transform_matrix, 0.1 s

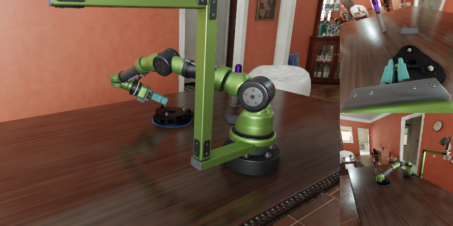R 488 10 836, -35 -82 -45, -93 37 4, 13. Camera -494 604 1175, 80 -51 -33, -54 -84 0
matrix: -0.137 -0.928 -0.348 0.488 -0.434 0.372 -0.821 0.010 0.890 0.038 -0.453 0.836; gripper: 0.013

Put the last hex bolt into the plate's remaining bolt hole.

matrix: -0.120 -0.930 -0.347 0.487 -0.446 0.363 -0.818 0.009 0.887 0.057 -0.458 0.831; gripper: 0.000
